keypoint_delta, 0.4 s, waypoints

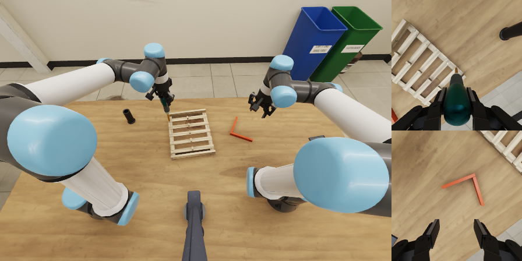R 320 670 540, 0 100 0, -73 0 69, 63. L -161 658 599, 0 100 0, -79 -1 61, 37. Camera 850, 0 85 53, 100 0 0

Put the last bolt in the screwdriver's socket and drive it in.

R499500500 L500505499507500495493500506
